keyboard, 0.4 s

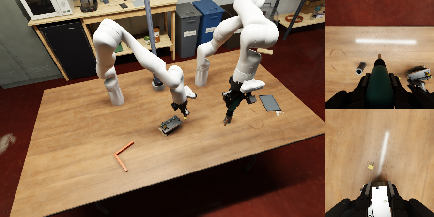R 84 798 646, 20 97 12, 43 2 -90, 27. L 290 590 523, 0 100 -1, -96 0 -26, 35. Camera 923, -4 76 65, 100 5 0

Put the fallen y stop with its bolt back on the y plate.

R> d22 f17 w26 k5 e13 j14 L> x10
